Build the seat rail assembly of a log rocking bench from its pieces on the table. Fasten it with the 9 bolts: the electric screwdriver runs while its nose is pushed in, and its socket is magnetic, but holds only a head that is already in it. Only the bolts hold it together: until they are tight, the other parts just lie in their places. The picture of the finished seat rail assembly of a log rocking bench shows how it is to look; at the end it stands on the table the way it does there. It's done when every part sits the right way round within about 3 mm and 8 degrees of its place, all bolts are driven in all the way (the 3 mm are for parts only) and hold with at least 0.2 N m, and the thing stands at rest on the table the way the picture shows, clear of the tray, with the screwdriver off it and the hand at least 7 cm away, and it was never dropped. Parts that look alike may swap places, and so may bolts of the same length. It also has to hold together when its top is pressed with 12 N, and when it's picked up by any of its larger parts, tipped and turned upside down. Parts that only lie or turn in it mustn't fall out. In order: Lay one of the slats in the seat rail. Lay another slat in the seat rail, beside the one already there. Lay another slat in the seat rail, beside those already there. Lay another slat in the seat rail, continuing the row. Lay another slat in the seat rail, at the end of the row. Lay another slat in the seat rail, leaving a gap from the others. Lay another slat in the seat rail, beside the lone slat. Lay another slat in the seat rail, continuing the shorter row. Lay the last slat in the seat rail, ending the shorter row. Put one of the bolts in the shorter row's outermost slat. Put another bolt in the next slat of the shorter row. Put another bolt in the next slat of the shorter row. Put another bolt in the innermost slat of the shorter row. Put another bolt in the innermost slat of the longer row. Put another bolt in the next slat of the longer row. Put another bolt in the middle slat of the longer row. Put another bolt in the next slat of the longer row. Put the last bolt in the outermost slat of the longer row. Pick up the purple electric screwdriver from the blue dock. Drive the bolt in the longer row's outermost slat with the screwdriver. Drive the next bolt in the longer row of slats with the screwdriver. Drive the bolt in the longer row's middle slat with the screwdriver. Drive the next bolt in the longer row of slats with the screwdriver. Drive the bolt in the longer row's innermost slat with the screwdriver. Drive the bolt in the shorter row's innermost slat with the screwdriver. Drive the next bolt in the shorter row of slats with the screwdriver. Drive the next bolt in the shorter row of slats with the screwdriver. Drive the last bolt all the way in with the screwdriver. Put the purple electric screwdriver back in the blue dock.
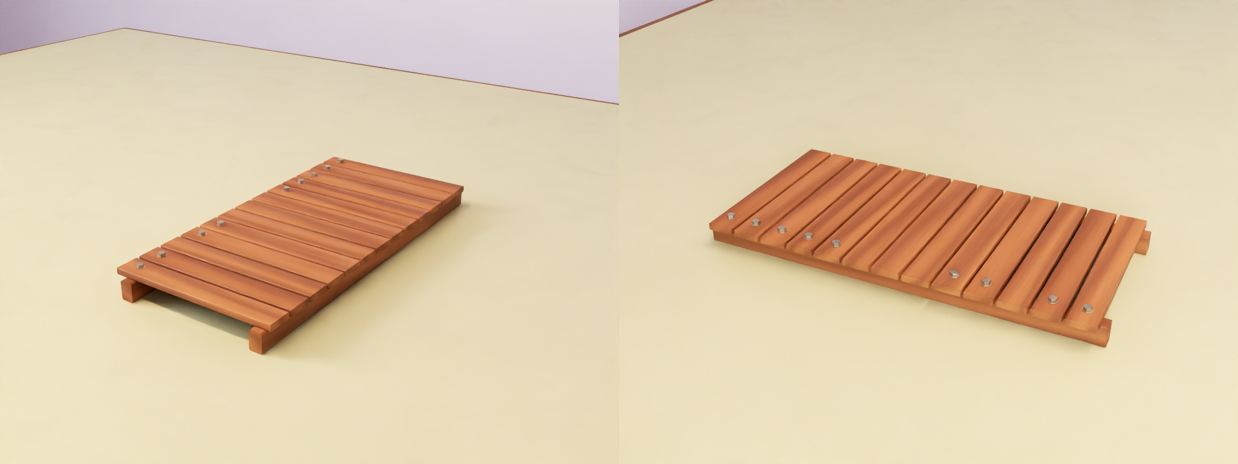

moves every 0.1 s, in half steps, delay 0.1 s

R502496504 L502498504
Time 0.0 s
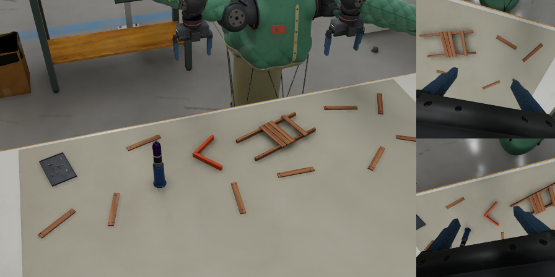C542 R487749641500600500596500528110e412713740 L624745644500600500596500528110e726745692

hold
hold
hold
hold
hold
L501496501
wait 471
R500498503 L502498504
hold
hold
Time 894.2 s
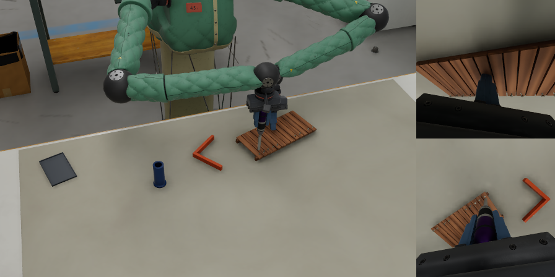C542 R550792595500600500402500478029e424751603 L567828629506591458599500514000e670745710

hold
hold
hold
hold
hold
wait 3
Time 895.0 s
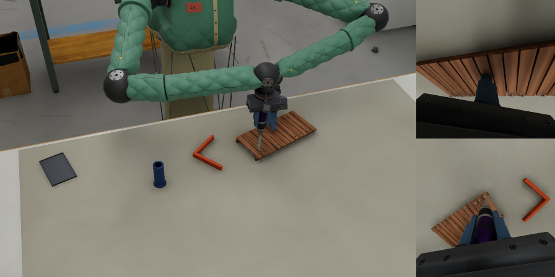C542 R550792595500600500402500478029e424751603 L567828629506591458599500514000e670745710

hold
hold
hold
hold
hold
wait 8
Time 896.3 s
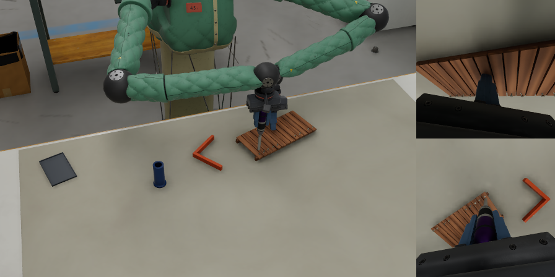C542 R550792595500600500402500478029e424751603 L567828629506591458599500514000e670745710

R499498501
R501504499
R503512494
R504516496
R501514499
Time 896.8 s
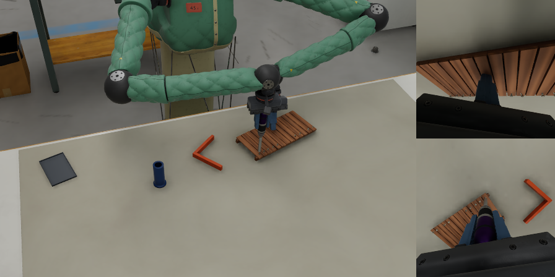C542 R550795594500600500402500478029e425752603 L567828629506591458599500514000e670745710

R499508501
L499506501
R499498501
R499498501 L499508501
hold
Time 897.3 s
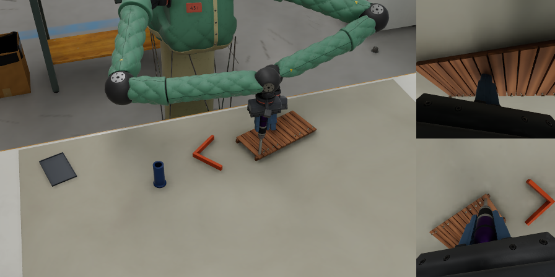C542 R551797594500600500402500478029e425754603 L567828629506591458599500514000e670745710

R499500501
hold
hold
R497502500
hold
hold
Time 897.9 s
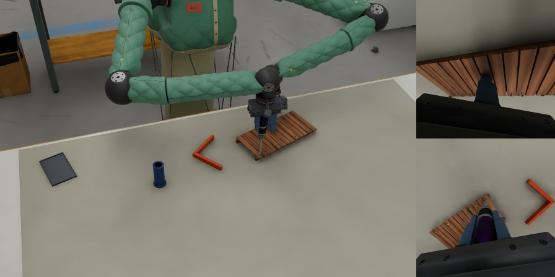C542 R551797594500600500402500478029e425754603 L567828629506590458599500514000e670745710

R496500499
R494502500
R494502500
hold
hold
R496502499
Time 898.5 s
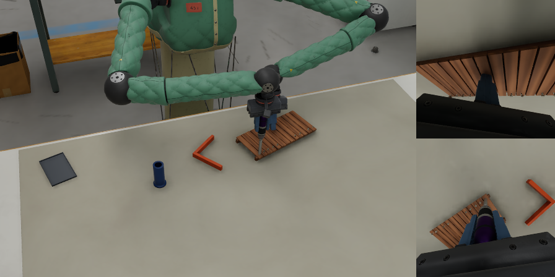C542 R550797594501600501402501478029e425754603 L567828629506591458599500514000e670745710

hold
hold
hold
hold
hold
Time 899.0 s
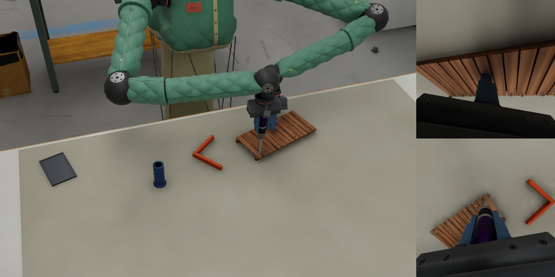C542 R550797594501600501402501478029e425754603 L567828629506591458599500514000e670745710

R497498500
R497488500
R496480502
R495470509
R496472510
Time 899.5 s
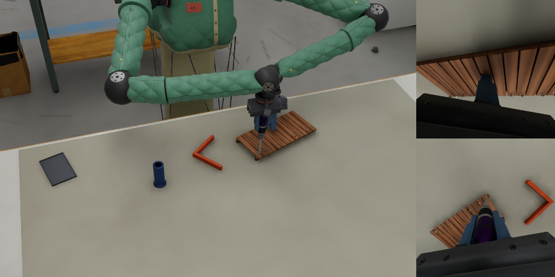C542 R550795593500600500402500478029e425753603 L567828629506591458599500514000e670745710

R497484506
L499506501
hold
L499508501
hold
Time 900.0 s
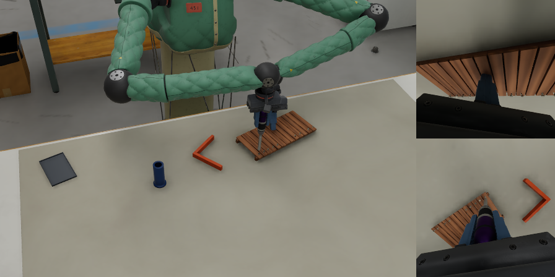C542 R550792594500600500402500478029e425751603 L567828629506591458599500514000e670745710

hold
hold
hold
hold
hold
